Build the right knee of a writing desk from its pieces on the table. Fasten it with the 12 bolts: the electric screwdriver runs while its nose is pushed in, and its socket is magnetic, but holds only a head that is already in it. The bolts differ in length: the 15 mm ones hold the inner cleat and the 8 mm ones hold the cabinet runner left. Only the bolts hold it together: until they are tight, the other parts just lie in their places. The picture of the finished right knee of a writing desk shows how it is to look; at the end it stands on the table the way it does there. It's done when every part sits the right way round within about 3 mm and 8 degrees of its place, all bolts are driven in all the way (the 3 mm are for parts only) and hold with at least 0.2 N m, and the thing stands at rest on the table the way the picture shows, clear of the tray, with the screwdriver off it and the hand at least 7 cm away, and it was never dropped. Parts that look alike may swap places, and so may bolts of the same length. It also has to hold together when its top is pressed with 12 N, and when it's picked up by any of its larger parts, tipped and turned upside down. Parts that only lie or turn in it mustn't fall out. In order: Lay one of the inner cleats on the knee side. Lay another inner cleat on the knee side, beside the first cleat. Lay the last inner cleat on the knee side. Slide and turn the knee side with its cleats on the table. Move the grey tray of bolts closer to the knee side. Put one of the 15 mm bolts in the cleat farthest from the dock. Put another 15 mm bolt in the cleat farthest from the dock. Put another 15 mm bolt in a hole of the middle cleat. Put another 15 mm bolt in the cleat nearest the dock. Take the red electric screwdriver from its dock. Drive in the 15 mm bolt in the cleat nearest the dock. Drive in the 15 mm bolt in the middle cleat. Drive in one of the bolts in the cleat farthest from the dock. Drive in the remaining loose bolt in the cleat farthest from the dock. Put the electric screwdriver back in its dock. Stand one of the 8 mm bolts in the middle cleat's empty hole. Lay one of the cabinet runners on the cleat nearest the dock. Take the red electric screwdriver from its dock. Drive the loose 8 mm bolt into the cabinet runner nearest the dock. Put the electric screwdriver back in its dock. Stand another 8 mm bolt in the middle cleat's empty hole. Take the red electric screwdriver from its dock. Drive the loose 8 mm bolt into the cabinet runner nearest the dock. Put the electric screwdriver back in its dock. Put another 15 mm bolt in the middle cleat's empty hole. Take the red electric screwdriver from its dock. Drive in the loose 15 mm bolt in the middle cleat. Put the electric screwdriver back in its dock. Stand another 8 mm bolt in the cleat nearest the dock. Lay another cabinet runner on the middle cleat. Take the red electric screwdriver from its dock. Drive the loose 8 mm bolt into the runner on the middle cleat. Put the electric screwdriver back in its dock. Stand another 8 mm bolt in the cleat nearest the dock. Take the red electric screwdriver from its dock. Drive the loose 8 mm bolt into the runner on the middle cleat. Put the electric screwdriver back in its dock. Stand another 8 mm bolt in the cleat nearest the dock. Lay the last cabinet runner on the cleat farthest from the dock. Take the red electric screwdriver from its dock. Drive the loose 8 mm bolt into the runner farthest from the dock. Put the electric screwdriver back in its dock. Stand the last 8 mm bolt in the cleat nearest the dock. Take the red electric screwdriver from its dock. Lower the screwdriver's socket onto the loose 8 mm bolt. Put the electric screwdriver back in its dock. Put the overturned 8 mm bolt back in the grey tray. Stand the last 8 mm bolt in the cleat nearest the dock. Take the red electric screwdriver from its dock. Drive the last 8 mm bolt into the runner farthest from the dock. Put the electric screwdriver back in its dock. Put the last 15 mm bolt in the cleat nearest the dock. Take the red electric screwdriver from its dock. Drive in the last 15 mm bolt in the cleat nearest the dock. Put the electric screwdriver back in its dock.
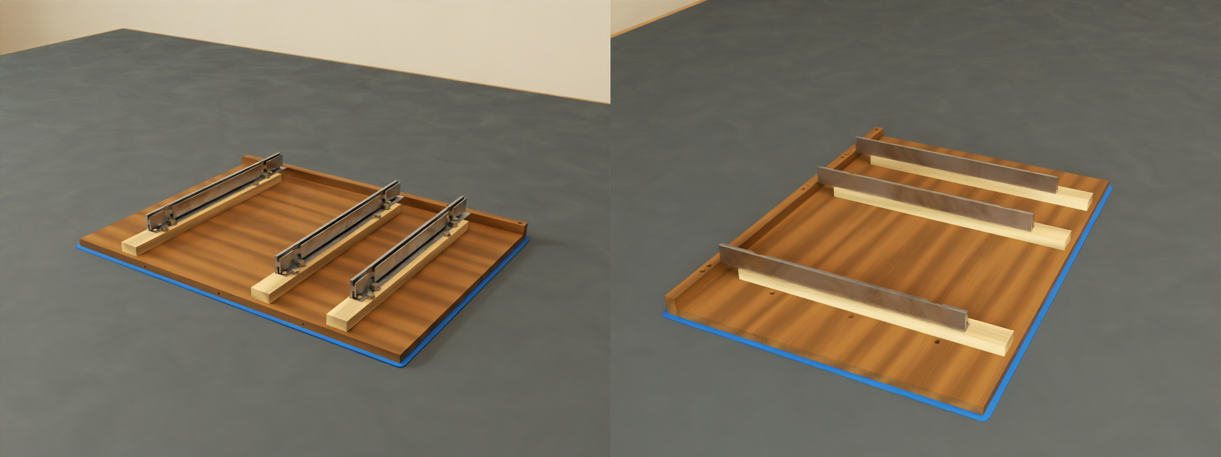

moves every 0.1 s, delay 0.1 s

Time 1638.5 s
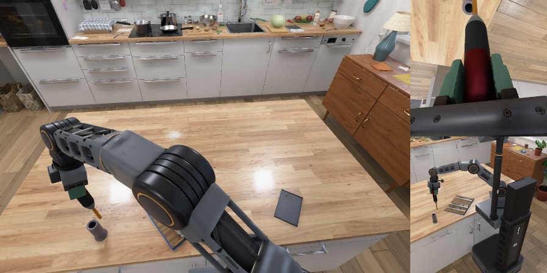C543 R410628330479597485560501420034e489566294

R549513504500498499500
R549513505499498499500
R550513506499498499500
R549512506500498499500
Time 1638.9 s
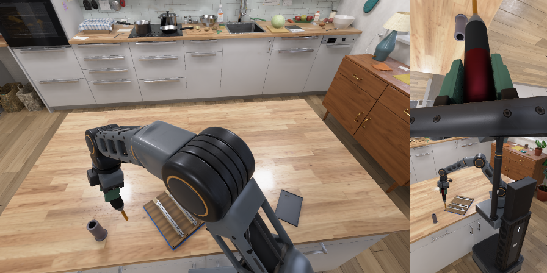C543 R431634332479597484562500422034e501555292

R548511506500498500500
R547511506500498500500
R548512506
R548514506500499499500
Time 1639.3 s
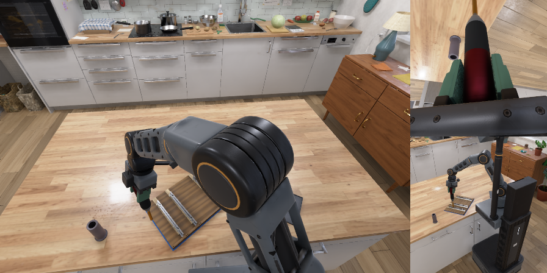C543 R452640335480597484565501424034e512549291

R541518505500499499500
R533523503500499499500
R520522502
R508517502
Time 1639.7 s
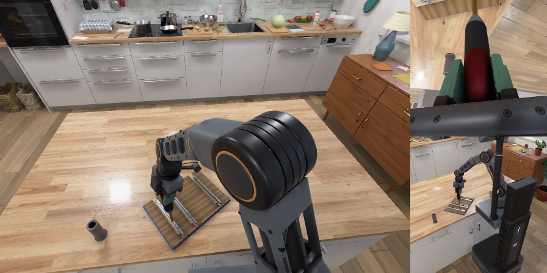C543 R468649336481597483566500425034e517547292

R502509501
hold
hold
hold
hold
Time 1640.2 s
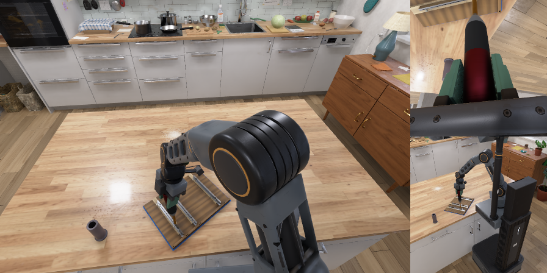C543 R469652337481597483566500425034e517548294

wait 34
R498500499
R496501497
R495502496
R496503497
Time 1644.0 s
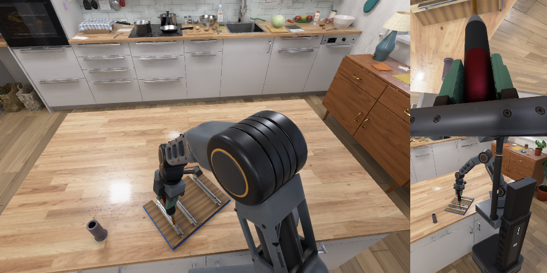C543 R468653336481597483566500425034e516549294

R498504498
R500504500
R501504500
R501504500
